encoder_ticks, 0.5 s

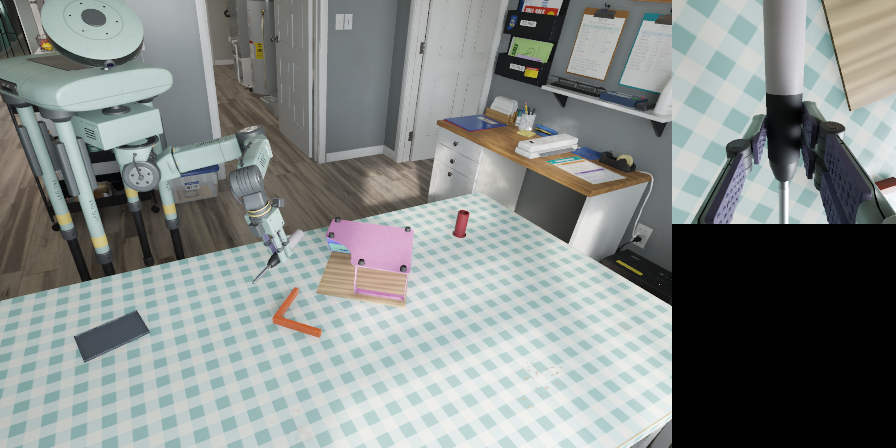R joints -51 102 83 104 -87 -99 34, 757 41 94, 18 24 -96, 98 5 19, 30. Torso joints 561. Base. Camera 1407 -671 777, -46 72 -52, 83 56 3
1465,3204,2990,3228,1064,923,2437,30,561,0,0,2048

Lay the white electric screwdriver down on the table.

1472,3123,3005,3166,991,933,2369,0,562,0,0,2048
